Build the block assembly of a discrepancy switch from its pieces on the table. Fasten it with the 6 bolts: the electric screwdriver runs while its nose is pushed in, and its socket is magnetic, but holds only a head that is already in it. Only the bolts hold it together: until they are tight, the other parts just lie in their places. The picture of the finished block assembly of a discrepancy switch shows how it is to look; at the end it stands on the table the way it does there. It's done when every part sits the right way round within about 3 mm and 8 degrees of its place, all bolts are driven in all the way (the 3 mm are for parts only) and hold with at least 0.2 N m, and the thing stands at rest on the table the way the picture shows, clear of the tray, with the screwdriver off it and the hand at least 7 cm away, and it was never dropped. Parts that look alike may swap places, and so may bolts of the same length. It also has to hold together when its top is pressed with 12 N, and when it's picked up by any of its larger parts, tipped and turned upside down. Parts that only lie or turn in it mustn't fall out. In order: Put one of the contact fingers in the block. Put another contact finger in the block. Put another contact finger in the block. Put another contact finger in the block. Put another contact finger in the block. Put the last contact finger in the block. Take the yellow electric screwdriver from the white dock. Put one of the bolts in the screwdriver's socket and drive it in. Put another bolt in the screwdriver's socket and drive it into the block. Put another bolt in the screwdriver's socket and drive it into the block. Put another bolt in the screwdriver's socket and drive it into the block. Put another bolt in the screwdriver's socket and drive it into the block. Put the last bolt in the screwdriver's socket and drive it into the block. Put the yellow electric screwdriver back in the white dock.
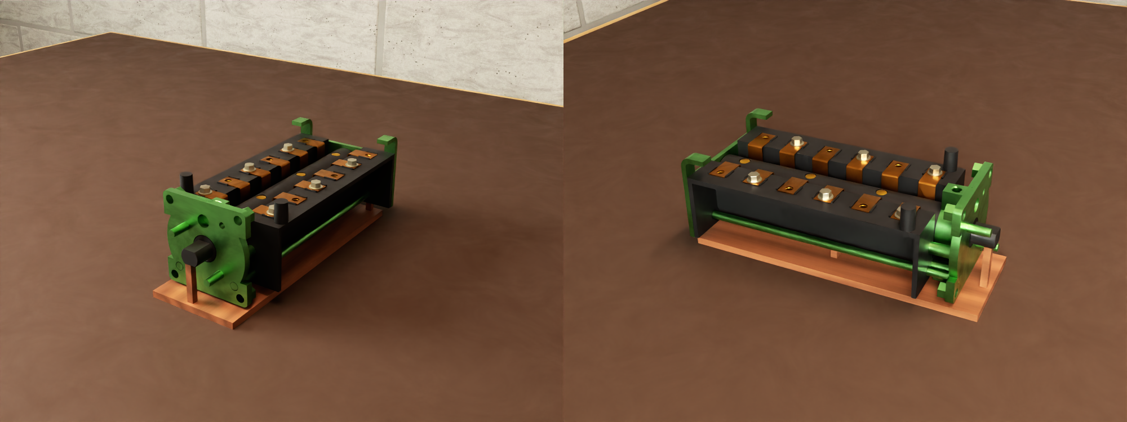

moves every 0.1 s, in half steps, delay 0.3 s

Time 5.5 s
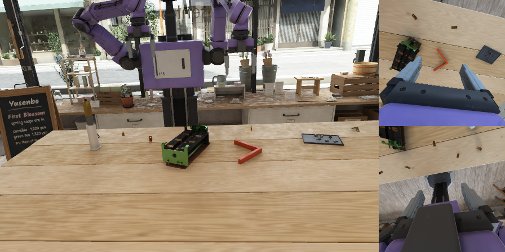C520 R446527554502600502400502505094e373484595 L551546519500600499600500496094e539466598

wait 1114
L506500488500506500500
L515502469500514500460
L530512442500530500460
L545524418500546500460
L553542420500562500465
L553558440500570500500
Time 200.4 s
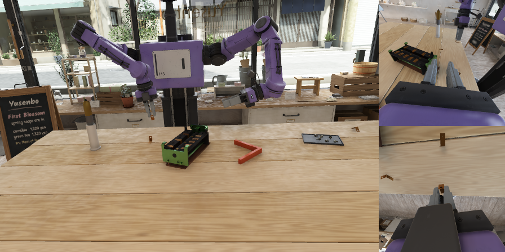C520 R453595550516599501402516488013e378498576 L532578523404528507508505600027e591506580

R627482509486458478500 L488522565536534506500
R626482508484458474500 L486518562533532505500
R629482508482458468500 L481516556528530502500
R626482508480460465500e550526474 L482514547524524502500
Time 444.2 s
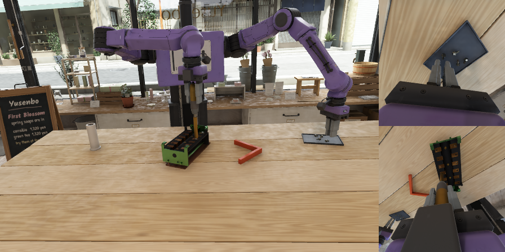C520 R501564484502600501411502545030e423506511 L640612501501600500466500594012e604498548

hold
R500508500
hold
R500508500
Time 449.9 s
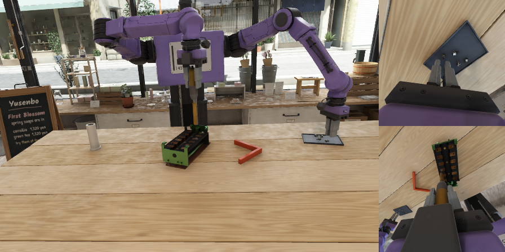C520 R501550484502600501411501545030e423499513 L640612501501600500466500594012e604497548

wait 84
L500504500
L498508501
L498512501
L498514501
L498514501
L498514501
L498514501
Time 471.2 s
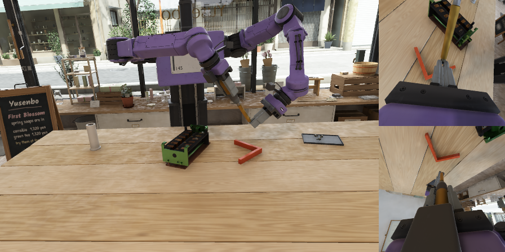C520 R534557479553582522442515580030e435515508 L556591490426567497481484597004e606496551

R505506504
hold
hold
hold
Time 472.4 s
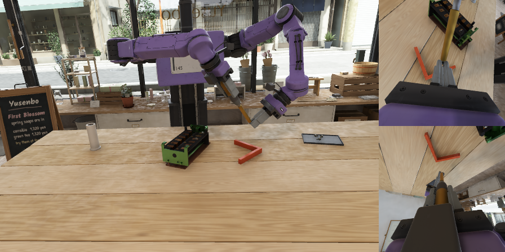C520 R535558479553582523442515580030e435516508 L556591490426568497481483597004e606496551

hold
R504504502
hold
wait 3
R501502502
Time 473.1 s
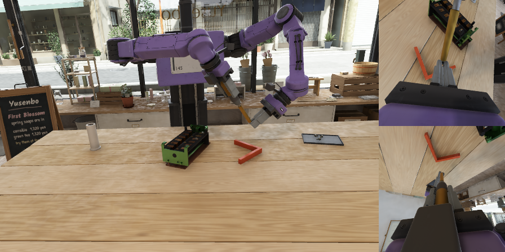C520 R535559479553582523442515580030e435516508 L556591490426568497481483597004e606496551

R498500501
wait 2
R501500502
Re500508500
hold
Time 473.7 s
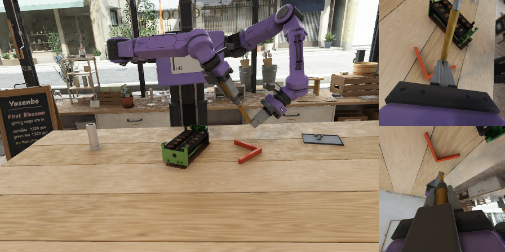C520 R535558479553582523442515580030e435516508 L556591490426568497481483597004e606496551

hold
hold
R501502502
hold
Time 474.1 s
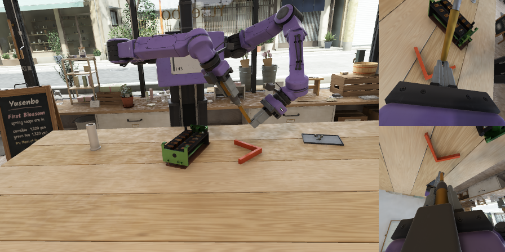C520 R535558479553582522442515580030e435516508 L556591490426567497481484597004e606497551

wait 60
L497498500498500501514
L497498500498500501508
hold
hold
L506494501
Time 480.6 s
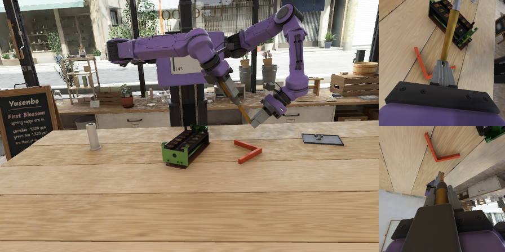C520 R535558479553582523442515580030e435517508 L556591489426567497481484597017e606496551

R497494500 L520480503
R493490497 L537470503494506499500
R489488495 L550472508478522494500
R490482497 L556484509462538488500
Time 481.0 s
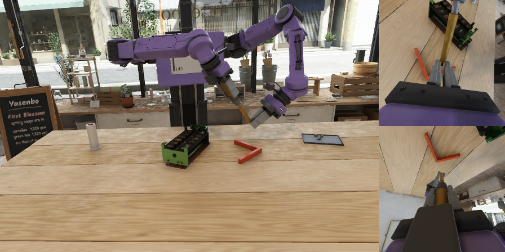C520 R535559479553582522443515580030e435517508 L556591489426567497481484597012e606497551

R488478497 L553496511451548483500
R484476494498498501500 L550502511448550483500
R477474492497496502500 L544504513450554482500
R473476493494494505500 L544504513451554483500
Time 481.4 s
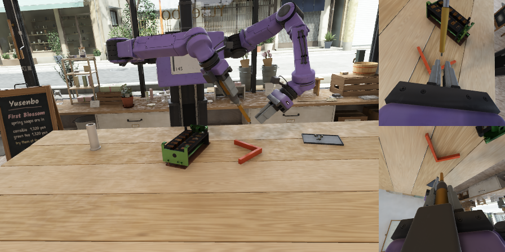C520 R534557479553582522443515580030e434516508 L563586491428569497491495599012e609494555

R465478493490490507500 L541506512453556482500
R461482494487488509500e485486503 L541508512454556484500
R460482492485486511500 L541508512456558483500
R460486492487484512500 L541508512457558482500
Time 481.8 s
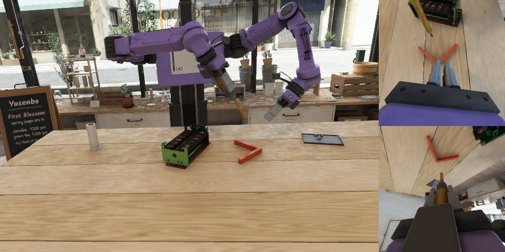C520 R531553477551583522441516579030e433513508 L572587493435575496524525594012e613494560

R461486494487484512500 L543508511457560482500e522510524
R461488494485484513500 L543508511460560482500
R461490494485484513500 L541508512461562484500
R463492492488484514500e492492503 L541510512463562482500
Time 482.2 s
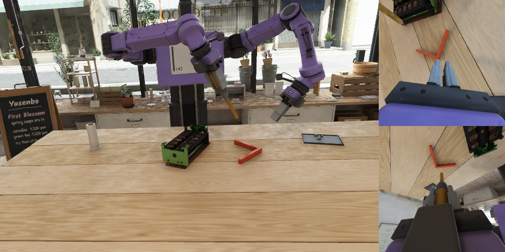C520 R524550476544588518434518572030e430510509 L580589495441581496557545569012e616495564

R463492492488484514500 L541510512463564482500
R463494492488484514500 L541510512466564483500
R462494495488482514500 L541510512468566483500
R462496495489482513500 L541510512468566483500
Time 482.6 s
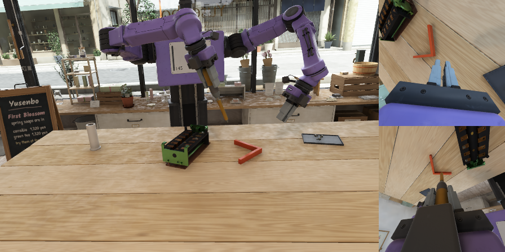C520 R517548474535593514425519564030e428507510 L588591497449586496581550530012e620497568

R462496495489482513500 L541512510470566482500
R463498492491484514500 L540512511471568484500e516520523
R464500494491484514500 L540512511473568483500
R464502494491484514500e494498502 L541514512474568484500
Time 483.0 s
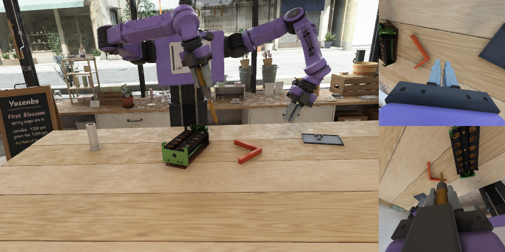C520 R511547473526596511417516554030e426505510 L595593499456590497589543485012e622500571

R468504496491484514500 L541514512476568483500
R469504495492486513500 L540514511478570484500
R473504497494488512500 L540512511480570482500
R475506496495488511500 L540514511481572484500
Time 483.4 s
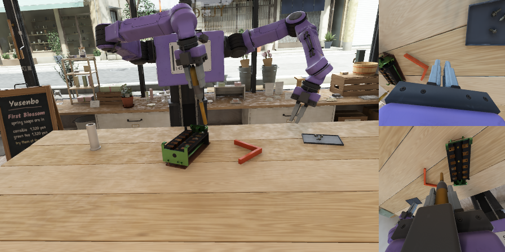C520 R504547472517598507411512544030e425504511 L603595500465593497578528443012e625503575

R480508497496490508500 L538516512483572483500
R483510497496490508500 L538518512484572484500
R484512499497492507500 L540518511486572483500
R486512498497494507500 L540518511487572485500
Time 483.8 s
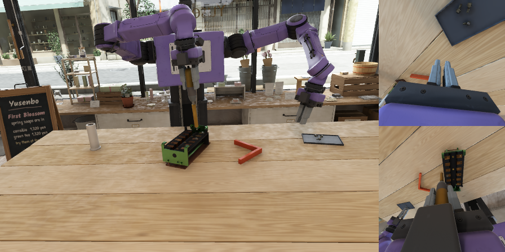C520 R499548471509600503407507536030e423503512 L610597502473596498548512413012e627506578

R489512498498496504500 L540518511488572484500
R492510499e495512496 L539522514491572484500e508520511
R493510500498498501500 L539524514493572483500
R496508501 L538526512494570485500
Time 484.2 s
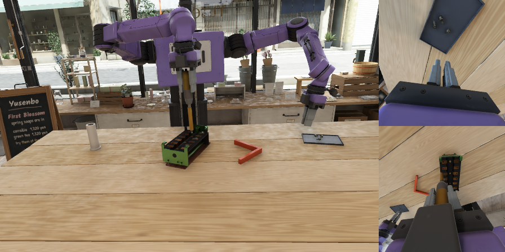C520 R496550470504600502405504531030e423504512 L617601504482598499505500400012e628509580

R498508501 L534526510495562486500
R498508501501498502500 L527528507497552490500
R498506501 L520526508499540491500
R498506501 L513524505500528493500
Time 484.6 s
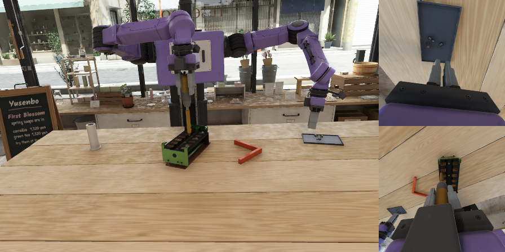C520 R495552470503600501405503530030e422506511 L623604506491600500467497406012e629512582

R500504500 L510522503499518496500
R500504500 L506518501500510497500
L503512500
hold
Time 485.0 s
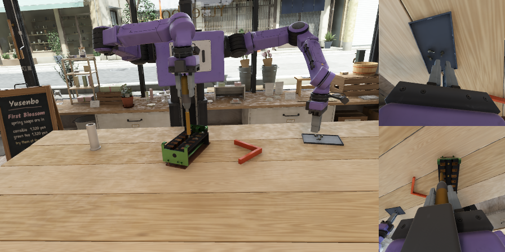C520 R495554470502600501404502529030e422506511 L628609507498600501438499422012e629514581

hold
hold
hold
hold
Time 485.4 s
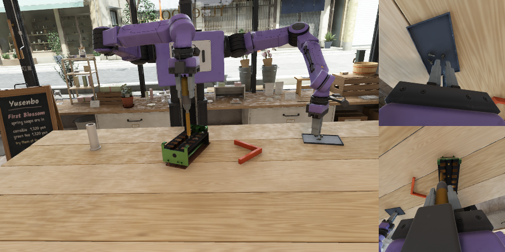C520 R495555470502600501404502529030e422506511 L628612507499600501434500425012e629514580

hold
hold
hold
hold
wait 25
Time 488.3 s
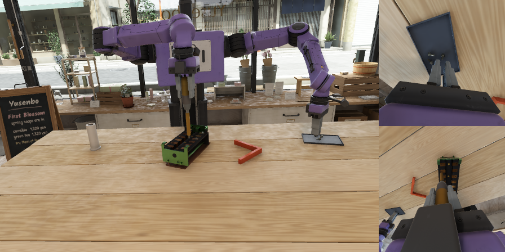C520 R495555470502600501404502529030e422506511 L628612507499600501434500425012e629514580

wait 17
R498502501
R498512501
R498520501
R500524500
R500520500
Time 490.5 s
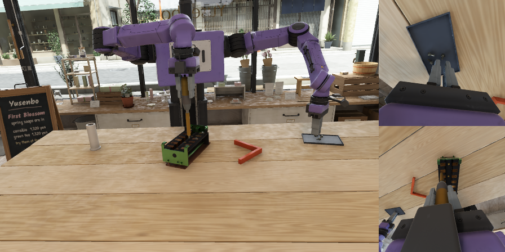C520 R495555470502600501404502529030e422506511 L628612507499600501434500425012e629514580

R500516500
R500512500
R500508500
R500504500
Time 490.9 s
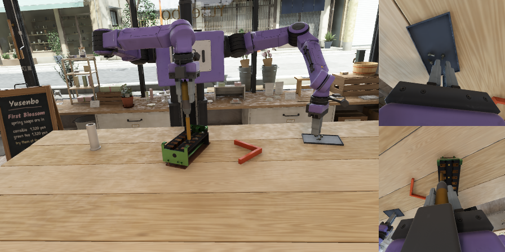C520 R495559470502600501404502529030e422508511 L628612507499600501434500425012e629514580

R498502501
R498502501
R498502501
R501502502
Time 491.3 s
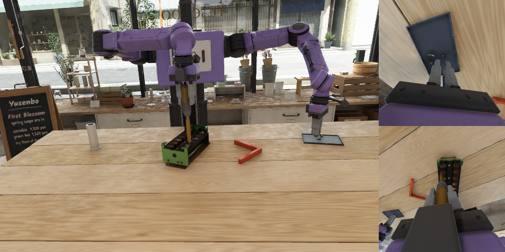C520 R495561470502600501404502529030e421509511 L628612507499600501434500425012e629514580

hold
R501502502
hold
R498500501
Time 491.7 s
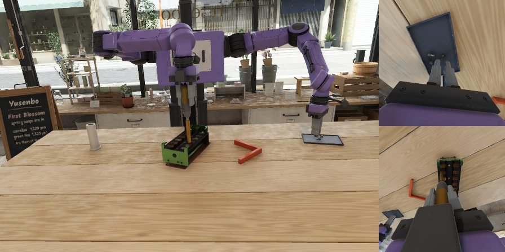C520 R495562470502600501404502529030e421509511 L628612507499600501434500425012e629514580

R497500500e497508500
hold
R500500500
hold
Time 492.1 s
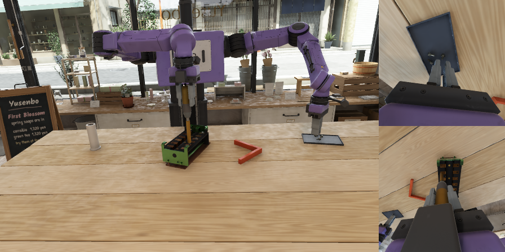C520 R495562470502600501404502529030e421509510 L628612507499600501434500425012e629514580

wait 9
R498500501
R498502501
R498504501
R498506501
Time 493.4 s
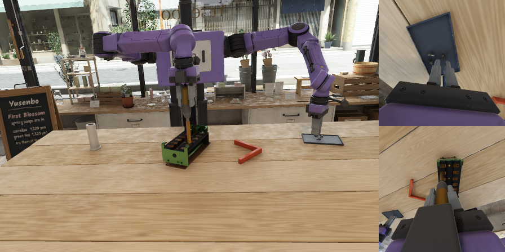C520 R495563470502600501404502529030e421510510 L628612507499600501434500425012e629514580

R498506501
R500506500
R500506500
hold
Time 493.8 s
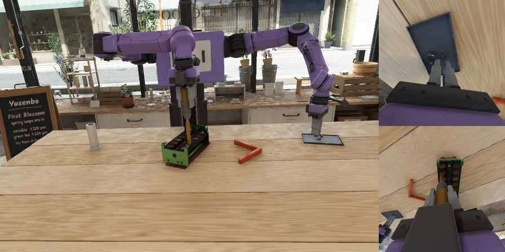C520 R495564470502600501404502529030e421511510 L628612507499600501434500425012e629514580

R500508500 L500500500
hold
R500508500
hold
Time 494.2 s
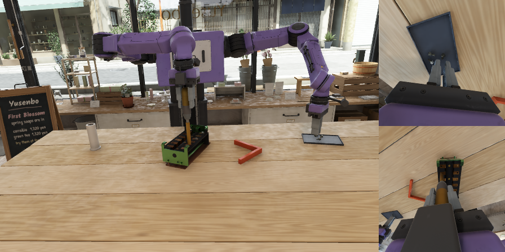C520 R495564470502600501404502529030e421511510 L628612507499600501434500425012e629514580

R500508500
R499508498
hold
R500508500
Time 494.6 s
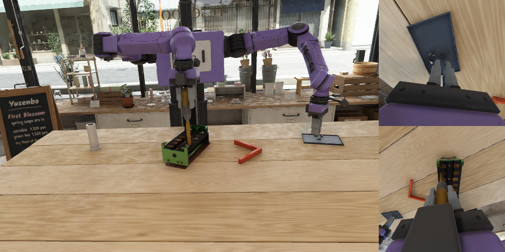C520 R495564470502600501404502529030e421511510 L628612507499600501434500425012e629514580

R500508500
R500510500
hold
hold
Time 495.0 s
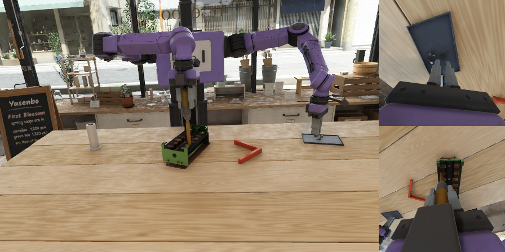C520 R495564470502600501404502529030e421511510 L628612507499600501434500425012e629514580

hold
R499508498
R499510498
hold
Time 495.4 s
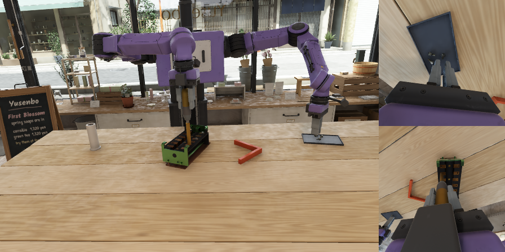C520 R495565470502600501404502529030e421511510 L628612507499600501434500425012e629514580

R500510500
hold
R500510500
hold
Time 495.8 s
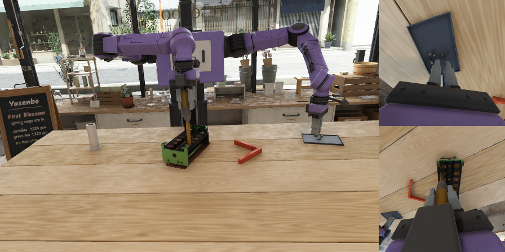C520 R495565470503600501404502529030e421511510 L628612507499600501434500425012e629514580

hold
R500510500
hold
hold
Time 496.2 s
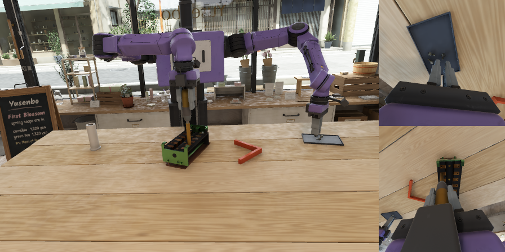C520 R495565470502600501404502529030e421511510 L628612507499600501434500425012e629514580

hold
hold
hold
hold
